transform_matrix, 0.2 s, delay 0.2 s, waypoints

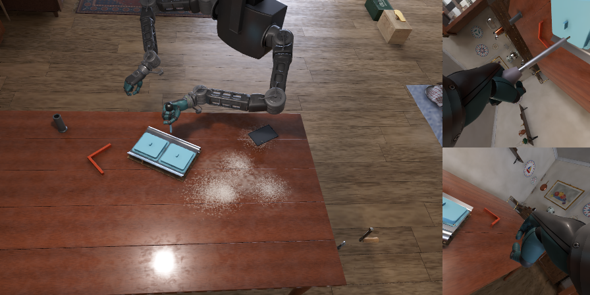R 621 -259 146, 43 0 -90, 90 0 43, 3, tips 17 34 106, 18 60 108, 7 44 74, -10 40 66. L 701 95 275, 90 43 -5, -43 90 5, 0, tips 36 -62 103, 20 -35 72, 5 -34 71, -9 -30 65. Base. Camera 1343 843 1419, -50 -33 -80, -64 76 8
right matrix: 0.000 0.905 0.426 0.621 1.000 0.002 -0.004 -0.259 -0.004 0.426 -0.905 0.146; gripper: 0.003; thumb: 0.017 0.034 0.106; index: 0.018 0.060 0.108; middle: 0.007 0.044 0.074; ring: -0.010 0.040 0.066
left matrix: -0.067 -0.426 0.902 0.701 0.026 0.903 0.428 0.095 -0.997 0.052 -0.049 0.275; gripper: 0.000; thumb: 0.036 -0.062 0.103; index: 0.020 -0.035 0.072; middle: 0.005 -0.034 0.071; ring: -0.009 -0.030 0.065
base: 0.000 0.000 0.000

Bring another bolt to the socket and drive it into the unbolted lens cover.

right matrix: 0.000 0.907 0.421 0.621 1.000 -0.001 0.002 -0.259 0.002 0.421 -0.907 0.146; gripper: 0.002; middle: 0.006 0.043 0.073; ring: -0.010 0.040 0.065
left matrix: -0.067 -0.425 0.903 0.703 0.022 0.904 0.427 0.087 -0.997 0.049 -0.051 0.221; thumb: 0.034 -0.064 0.102; index: 0.021 -0.045 0.057; middle: 0.005 -0.045 0.061; ring: -0.010 -0.040 0.052
